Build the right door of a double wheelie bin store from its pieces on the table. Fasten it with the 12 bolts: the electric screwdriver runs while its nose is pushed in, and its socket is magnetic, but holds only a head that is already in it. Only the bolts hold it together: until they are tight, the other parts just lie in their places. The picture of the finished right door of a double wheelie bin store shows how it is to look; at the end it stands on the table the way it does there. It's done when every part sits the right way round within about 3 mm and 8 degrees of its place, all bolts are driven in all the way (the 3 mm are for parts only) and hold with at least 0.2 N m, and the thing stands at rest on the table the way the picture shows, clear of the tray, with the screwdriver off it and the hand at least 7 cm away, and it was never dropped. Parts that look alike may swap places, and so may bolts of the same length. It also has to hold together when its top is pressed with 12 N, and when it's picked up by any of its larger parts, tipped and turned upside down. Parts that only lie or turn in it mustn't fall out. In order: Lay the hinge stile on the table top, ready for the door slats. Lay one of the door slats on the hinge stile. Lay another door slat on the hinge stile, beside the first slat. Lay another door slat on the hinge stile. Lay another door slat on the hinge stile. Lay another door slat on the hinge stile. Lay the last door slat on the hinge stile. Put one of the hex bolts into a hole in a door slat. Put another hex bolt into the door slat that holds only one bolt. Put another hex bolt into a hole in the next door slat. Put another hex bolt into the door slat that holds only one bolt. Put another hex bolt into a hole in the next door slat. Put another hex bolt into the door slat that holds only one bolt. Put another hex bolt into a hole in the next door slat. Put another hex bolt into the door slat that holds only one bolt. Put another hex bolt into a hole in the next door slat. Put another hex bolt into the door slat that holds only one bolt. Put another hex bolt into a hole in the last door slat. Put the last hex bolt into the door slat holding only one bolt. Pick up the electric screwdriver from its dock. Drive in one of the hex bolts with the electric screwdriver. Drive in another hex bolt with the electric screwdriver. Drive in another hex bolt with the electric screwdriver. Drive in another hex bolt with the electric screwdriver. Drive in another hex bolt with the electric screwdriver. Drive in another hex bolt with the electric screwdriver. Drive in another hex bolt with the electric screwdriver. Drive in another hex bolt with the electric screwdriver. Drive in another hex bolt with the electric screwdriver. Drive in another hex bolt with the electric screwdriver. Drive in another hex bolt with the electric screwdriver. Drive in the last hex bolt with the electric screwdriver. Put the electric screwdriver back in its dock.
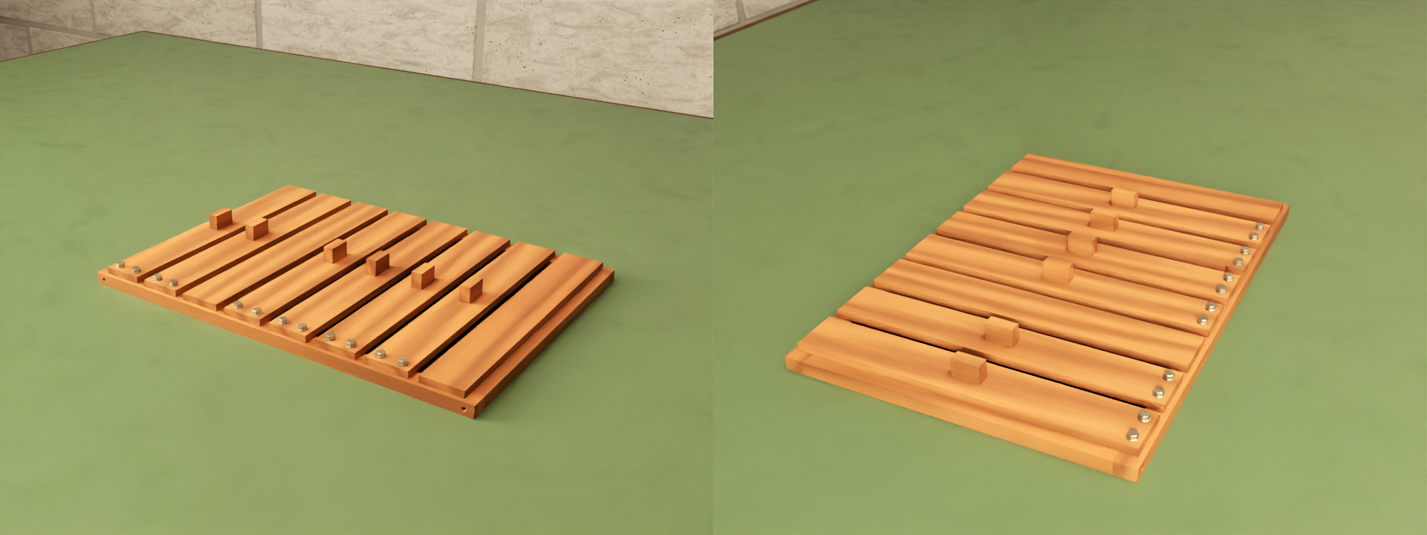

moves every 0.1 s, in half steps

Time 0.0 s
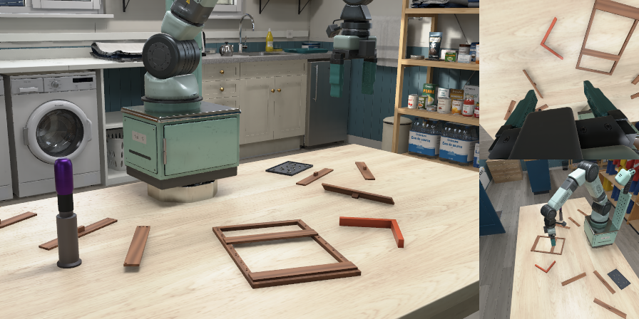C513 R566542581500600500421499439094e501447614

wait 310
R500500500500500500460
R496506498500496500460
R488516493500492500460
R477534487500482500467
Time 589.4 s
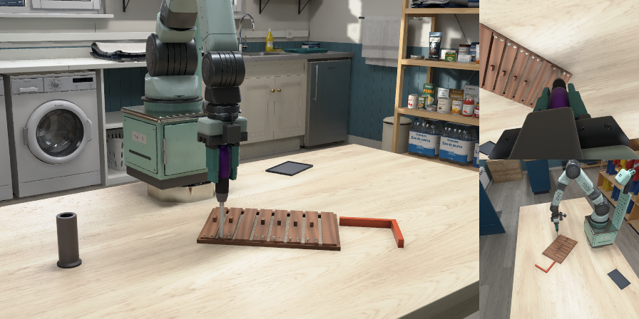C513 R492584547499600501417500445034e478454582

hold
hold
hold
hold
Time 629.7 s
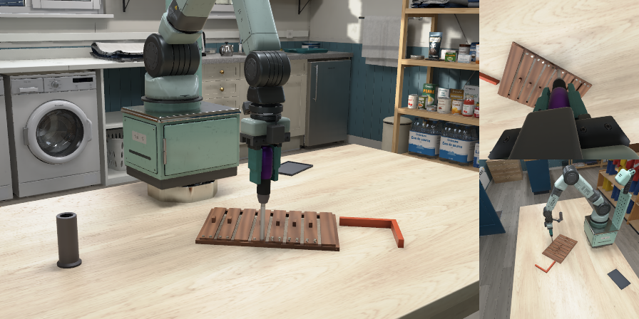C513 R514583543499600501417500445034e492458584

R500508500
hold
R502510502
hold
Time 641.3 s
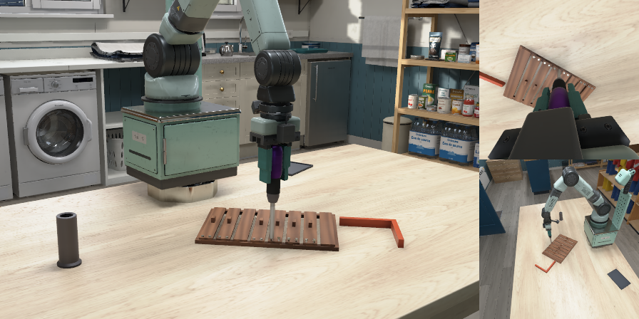C513 R520583542499600501417500445034e495459584

hold
R500508500
hold
hold
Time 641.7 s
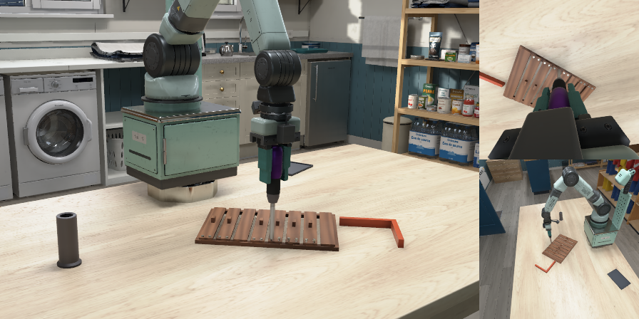C513 R520583542499600501417500445034e495459584

R500508500
hold
R498508500
hold
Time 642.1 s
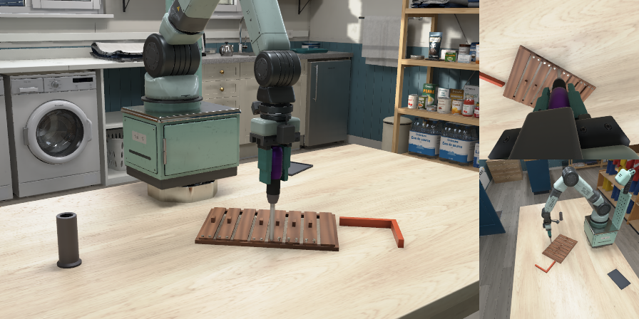C513 R519583542499600501417500445034e495459584

R500508502
R500508502
hold
R498508500
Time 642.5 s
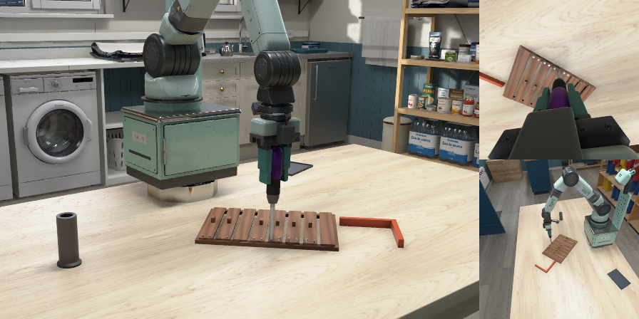C513 R520583542499600500417500445034e495459584

hold
R500510500
hold
hold
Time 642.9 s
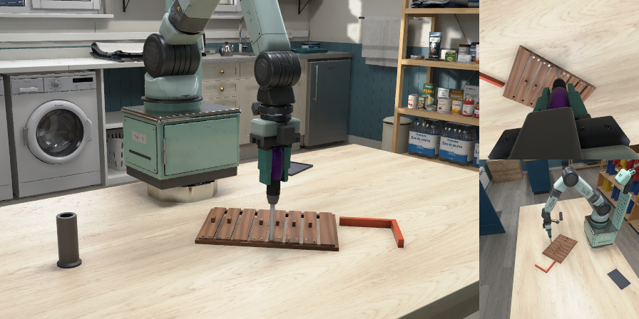C513 R520583542499600501417500445034e495460584

hold
hold
R500510500
hold
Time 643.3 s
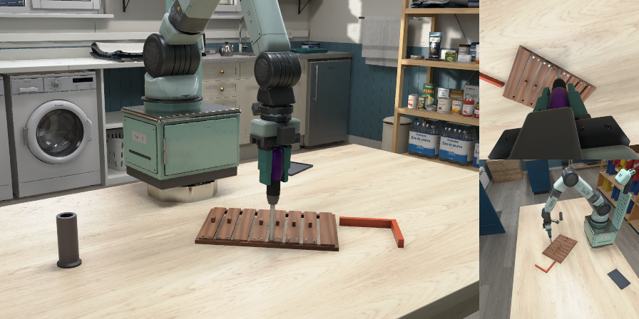C513 R520583542499600501417500445034e495460584

hold
hold
hold
hold
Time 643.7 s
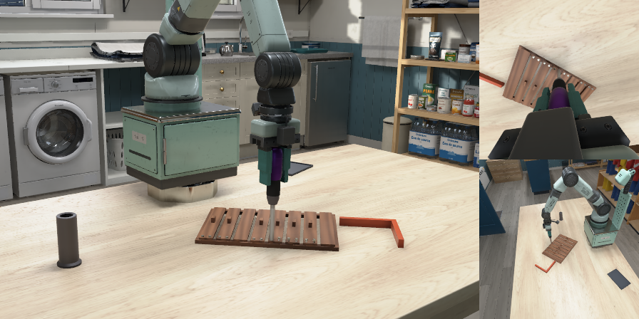C513 R520584542499600501417500445034e495460584

hold
hold
hold
hold
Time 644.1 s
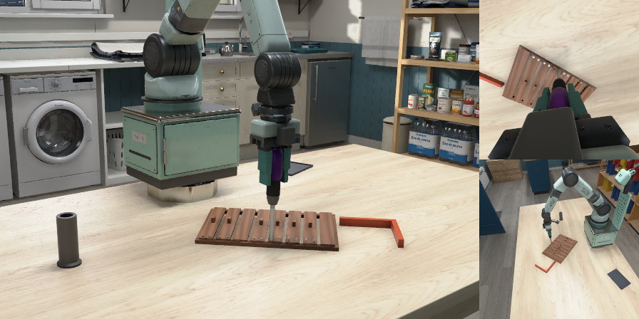C513 R520584542499600501417500444034e495460584

hold
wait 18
R502502502
R506498504498500504500
R516498507493500514500
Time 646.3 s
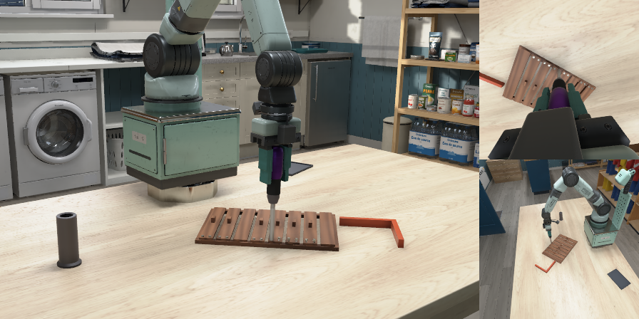C513 R520583543498600500417498445034e497459585

R526502509491500522500
R531504514489500525500
R533506516488500527500
R535508514488500529500
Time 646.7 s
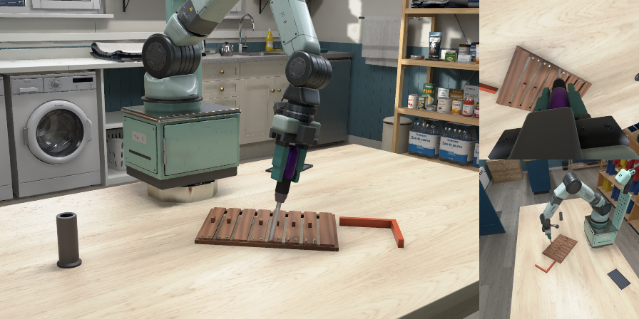C513 R526583545478597491419477446034e512464595

R535508514488500527500
R529506512491500522500
R522502507493500516500
R510498503496500508500
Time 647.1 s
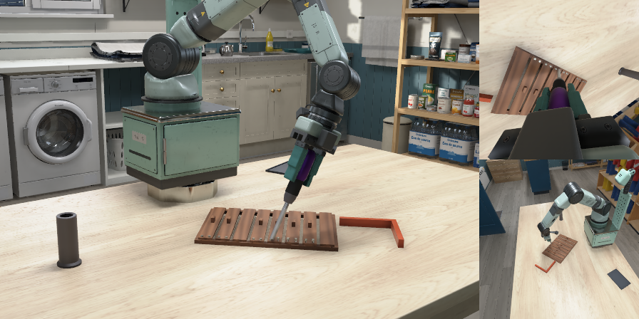C513 R532585548461591484425459448034e524472603

R502494502
R494488500502500494500
R492482496505500488500
R483480489509500478500
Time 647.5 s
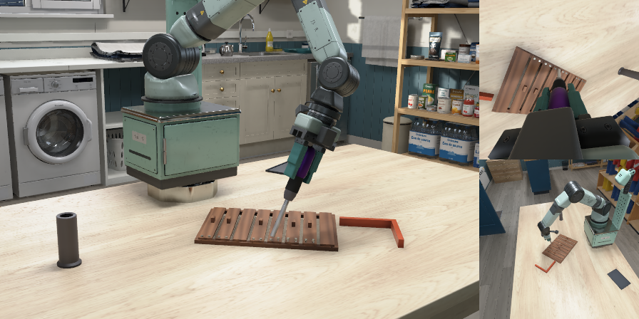C513 R532583547464592485423462448034e522469602

R477480485514500471500
R475484483514500469500
R479490487512500473500
R479494489509500476500
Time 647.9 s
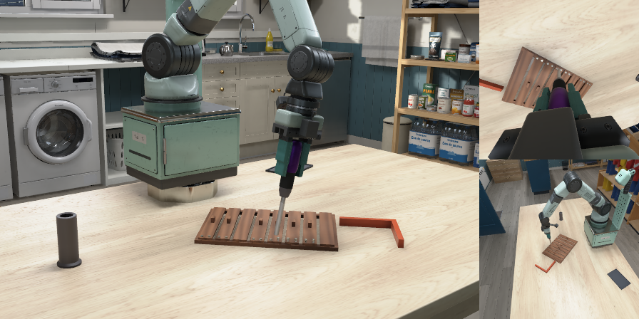C513 R527580544486599494418485445034e507461593

R483496489507500480500
R485498489507500484500
R488500493507500486500
R494498496
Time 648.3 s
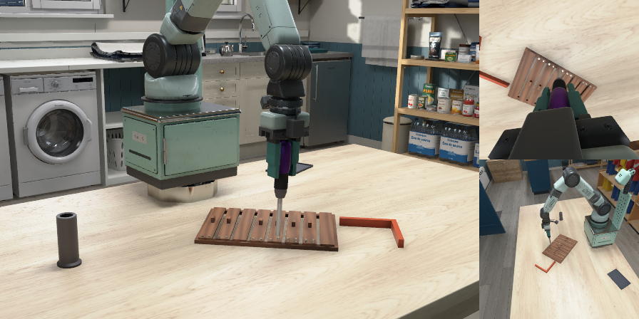C513 R523580542499600500417499445034e497459587

R498498498
hold
hold
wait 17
R500500500
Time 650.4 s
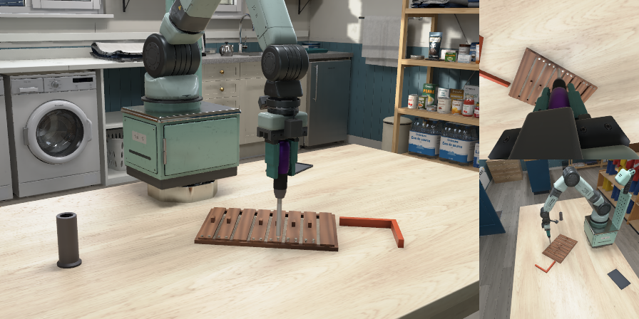C513 R523580542499600500417500445034e496459586

R500504500
R502504502
R502504502
hold
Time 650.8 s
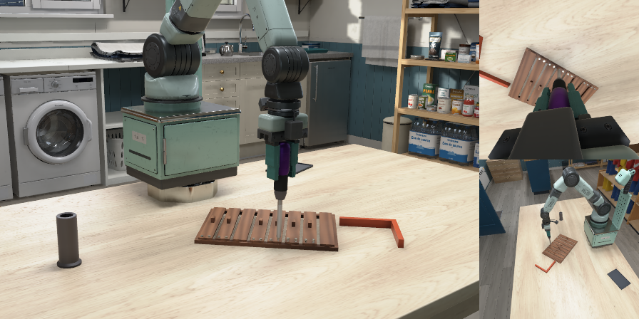C513 R523581542499600500417500445034e497459586

R500502500
hold
hold
hold
hold
hold
hold
hold
hold
R500504500
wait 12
R498504500
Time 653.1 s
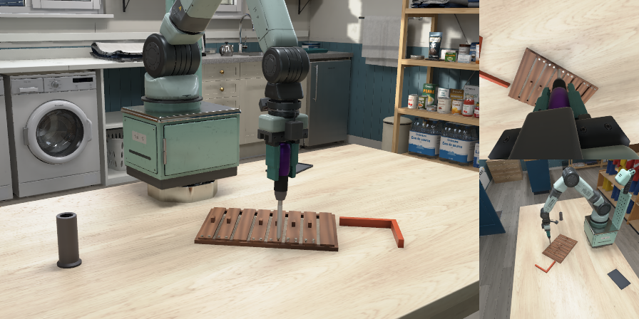C513 R524581542499600500417499445034e497459586

R496508500
R496510500
R498512500
R500512502
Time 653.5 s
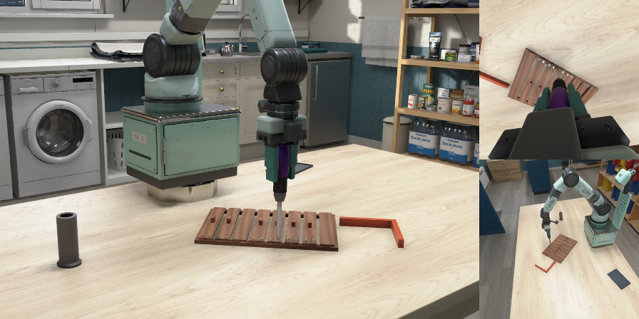C513 R523582542500600500417500445034e497460585

R500512500
hold
hold
R502508502500500500500
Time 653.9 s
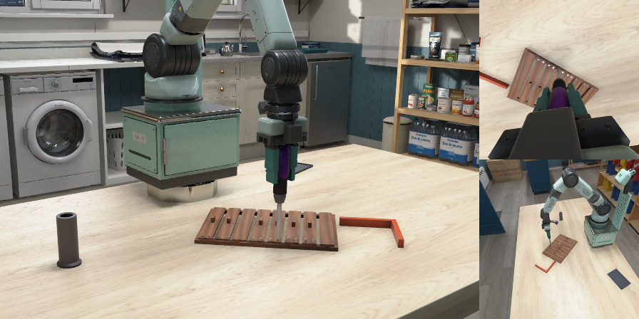C513 R523583542499600500417500445034e497460585

hold
hold
hold
hold
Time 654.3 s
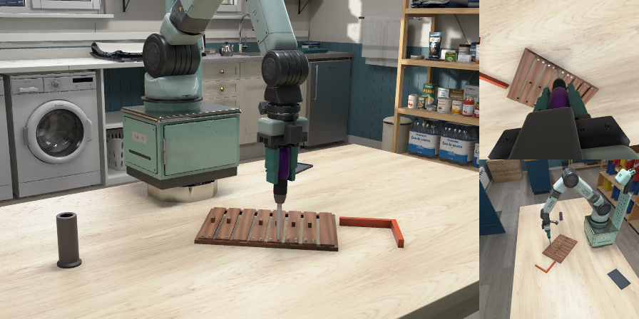C513 R523583542499600500417499445034e498460585

hold
hold
R500508502
hold
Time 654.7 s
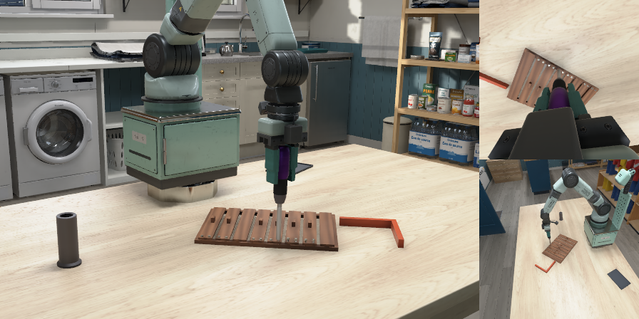C513 R523583542499600500417499445034e498460585

hold
hold
R500508502
hold
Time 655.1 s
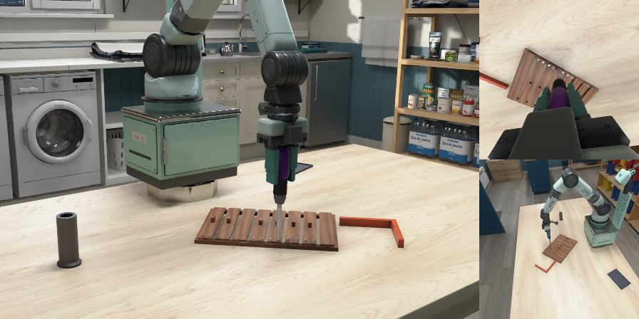C513 R523583542499600500416499445034e497460585

R500508502
hold
R502510502
hold
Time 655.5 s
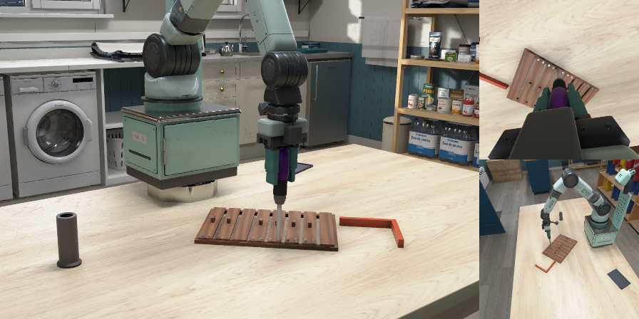C513 R523583542499600500416499445034e498461585

R502508500
hold
hold
hold
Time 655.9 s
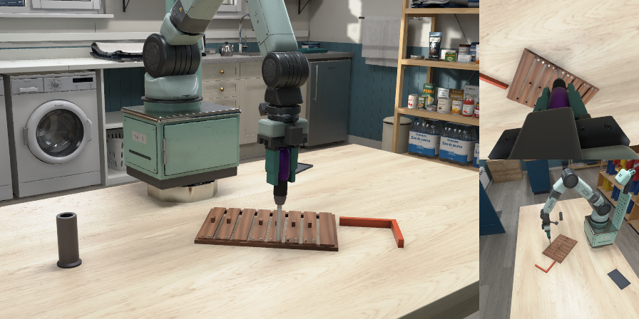C513 R523583542499600500417499445034e498461584

hold
hold
hold
hold
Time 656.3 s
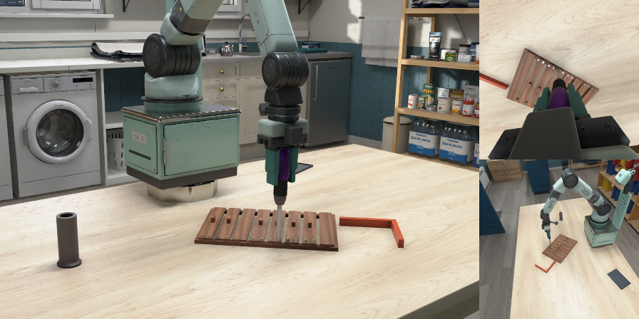C513 R523583542499600500417499445034e498461584

hold
hold
hold
hold
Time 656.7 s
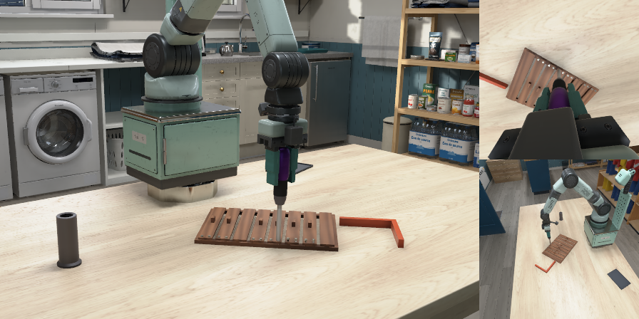C513 R523584542499600500417499444034e498461584

hold
hold
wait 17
R504500502498500500500
R508496502498500504500
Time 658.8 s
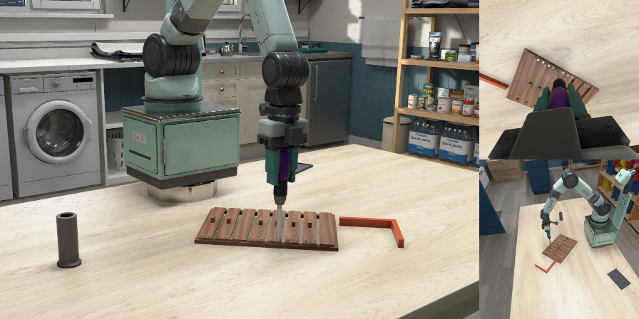C513 R523583542498600500417499445034e498461585

R516498507495500514500
R526502509491500522500
R533506514488500527500
R537510514488500529500
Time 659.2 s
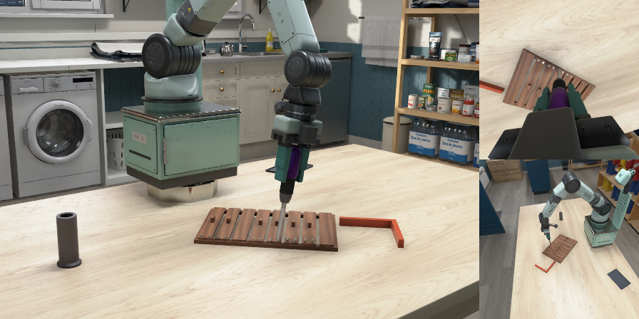C513 R528583544483598494418482446034e510464593

R537512516488500527500
R531512514489500525500
R525510511491498520500
R520506509493498514500
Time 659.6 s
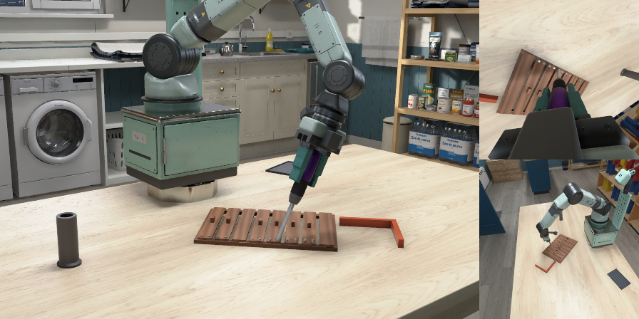C513 R535585547462591485424460448034e525473602

R510498505
R502492500500500498500
R494486496502500492500
R492482494505500488500
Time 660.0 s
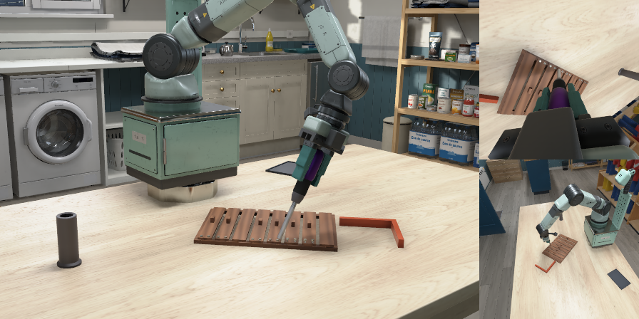C513 R536584547462591484424460448034e525473603

R485478487509500478500
R479478485514500471500
R479482483514500471500
R483488487512500473500
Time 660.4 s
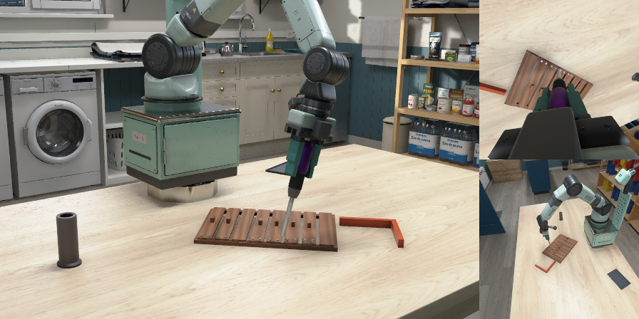C513 R532580544480598493419480445034e512464595

R483494487509500476500
R485498487507500480500
R490500491507500484500
R492502494505500486500
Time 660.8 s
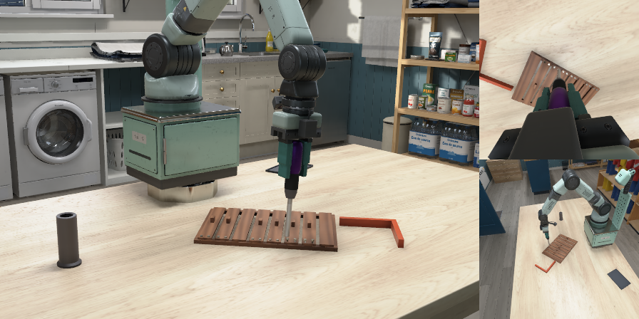C513 R529580542496600499417496445034e502461588

R496500496502500492500
hold
hold
hold
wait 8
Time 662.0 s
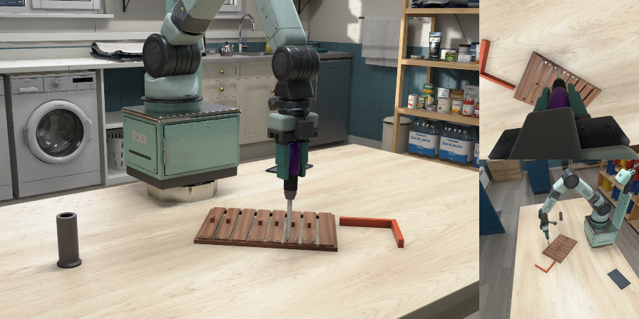C513 R529580541499600500417499445034e500461586

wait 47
R498500500
R496500500
hold
R500500500
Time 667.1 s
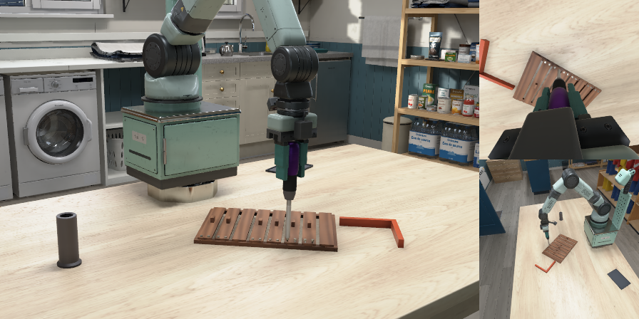C513 R528581541499600500417499445034e500461586

R500502502
R500502502
hold
R500500500
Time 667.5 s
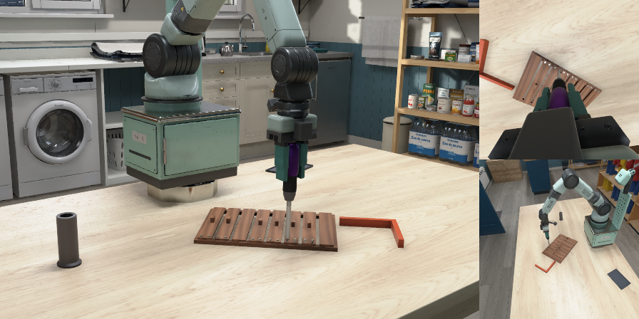C513 R528581541499600500417499445034e500461586

hold
hold
hold
hold
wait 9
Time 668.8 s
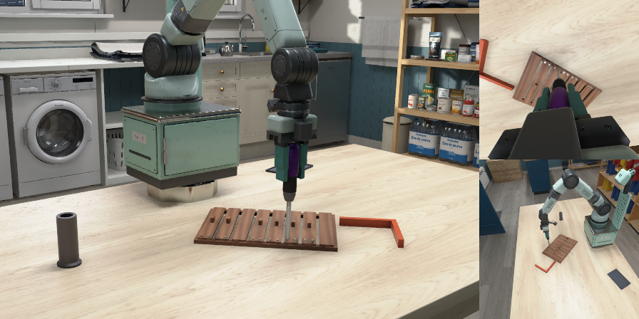C513 R528581541499600500417499445034e500461586

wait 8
R500502500
R500504500
R500506500
R500510500
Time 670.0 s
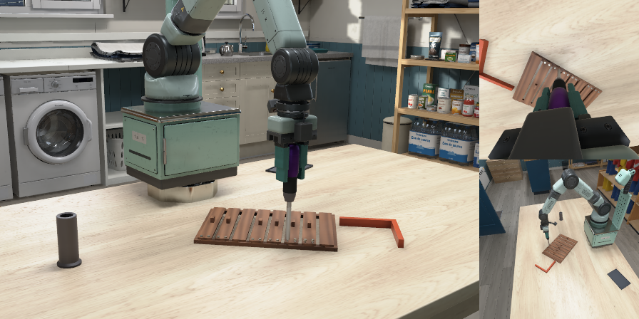C513 R528582541499600500417499445034e500461586

hold
R500508502
R500508502
hold
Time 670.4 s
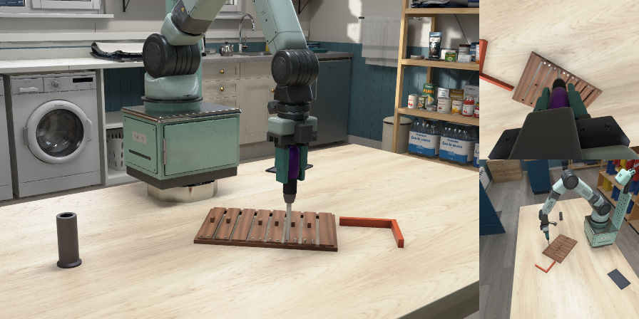C513 R528582541499600500417499445034e500462586

R500508500
hold
R498508500
hold
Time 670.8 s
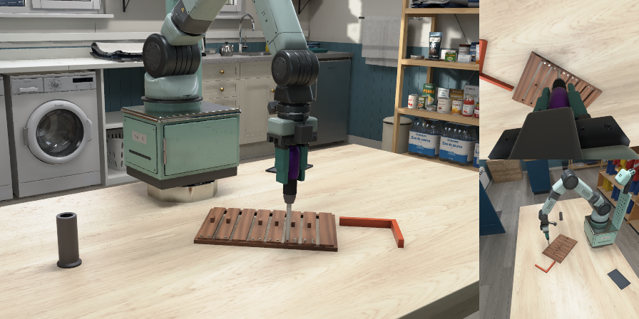C513 R528583541499600500417499445034e500462585

R500508500
R500508500
hold
R500508502
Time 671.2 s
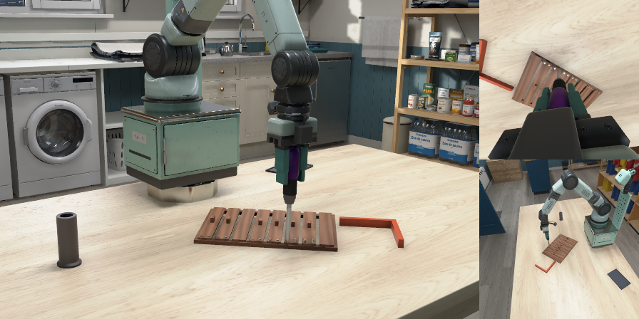C513 R528583541499600500417499445034e500462585

hold
R502508502
hold
R500510500
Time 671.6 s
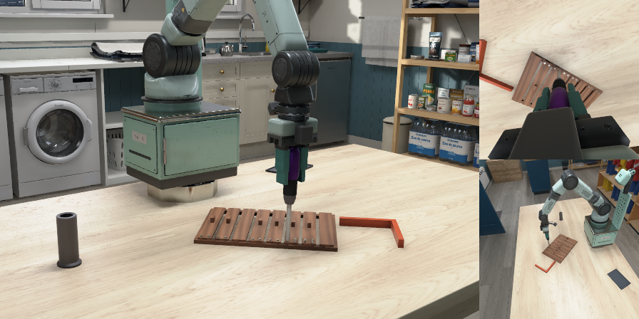C513 R528583541499600500417499445034e501462585

R498510500502500498500
hold
hold
hold
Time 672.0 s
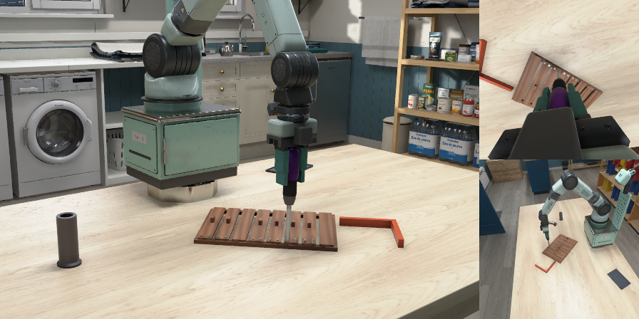C513 R528583541499600500417500445034e500462585

hold
R500508500
R500510500
hold
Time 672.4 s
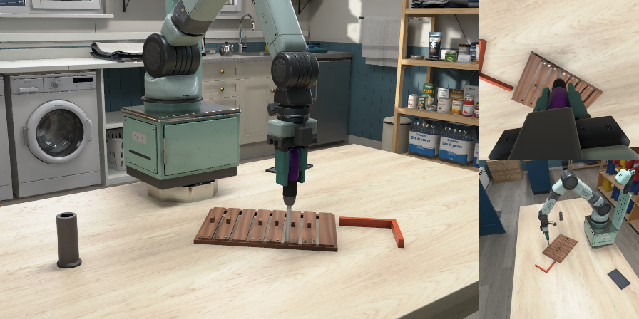C513 R528583541499600501417500445034e500463585

hold
hold
hold
R500508502
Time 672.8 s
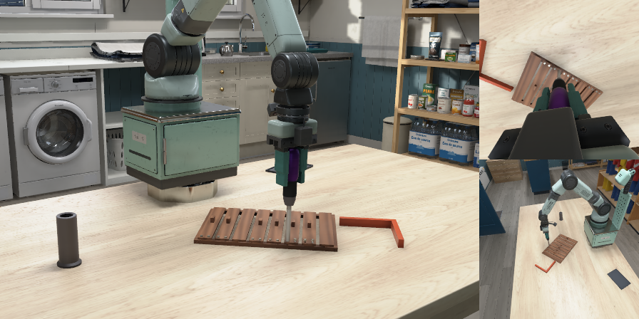C513 R528584541499600501417500445034e500463584

hold
hold
hold
hold
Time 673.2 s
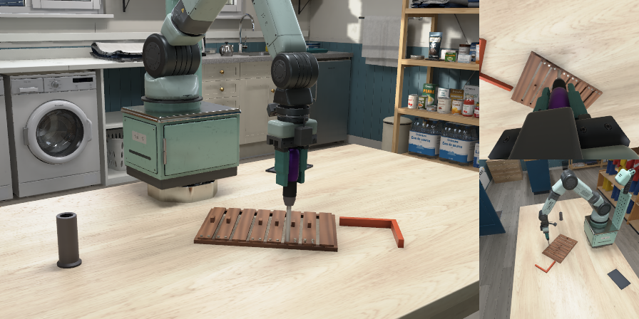C513 R528584541499600500417500444034e500463585

hold
hold
hold
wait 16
R500504502500502500500
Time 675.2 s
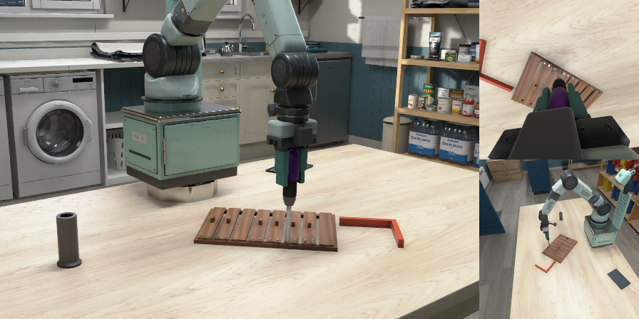C513 R528584541499600500417500445034e501463585

R502498502498502502500
R510498507497500510500
R522500509493500520500
R529504514491500526500
